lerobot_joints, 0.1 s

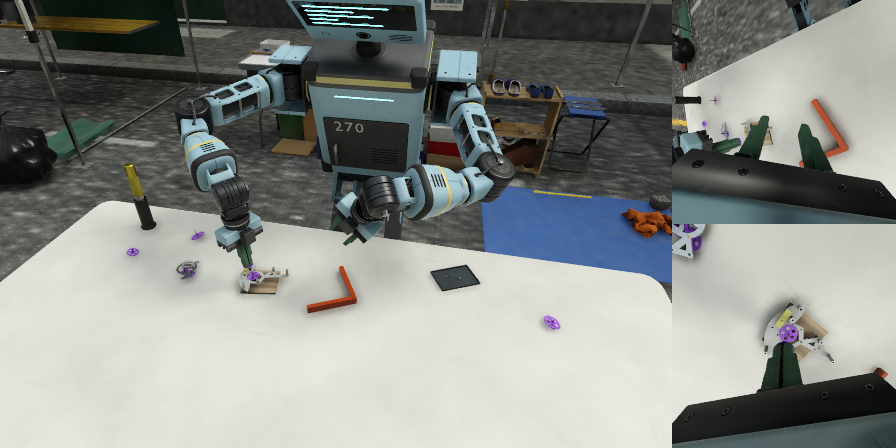R joints 109 40 -102 86 -90 72 -15, 551 -233 86, 0 6 -100, -88 48 4, 2. L joints 94 22 -72 83 103 -83 33, 484 9 167, -33 -49 -81, 30 76 -58, 42. Torso joints 432. Base. Camera 1318 199 818, -79 -19 -59, -23 97 -1
{"right_j1.pos": 109.1, "right_j2.pos": 40.0, "right_j3.pos": -102.2, "right_j4.pos": 86.3, "right_j5.pos": -90.0, "right_j6.pos": 72.2, "right_j7.pos": -14.8, "right_grip.pos": 2, "left_j1.pos": 94.0, "left_j2.pos": 22.1, "left_j3.pos": -72.0, "left_j4.pos": 82.9, "left_j5.pos": 103.4, "left_j6.pos": -83.0, "left_j7.pos": 32.7, "left_grip.pos": 38, "t1.pos": 431.5, "forward.pos": 0.0, "left.pos": 0.0, "turn_left.pos": 0.0}

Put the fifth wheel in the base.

{"right_j1.pos": 109.1, "right_j2.pos": 37.6, "right_j3.pos": -105.3, "right_j4.pos": 83.9, "right_j5.pos": -91.5, "right_j6.pos": 71.8, "right_j7.pos": -13.7, "right_grip.pos": 0, "left_j1.pos": 99.5, "left_j2.pos": 21.0, "left_j3.pos": -77.5, "left_j4.pos": 87.6, "left_j5.pos": 94.6, "left_j6.pos": -85.5, "left_j7.pos": 40.6, "left_grip.pos": 38, "t1.pos": 431.3, "forward.pos": 0.0, "left.pos": -0.1, "turn_left.pos": 0.0}
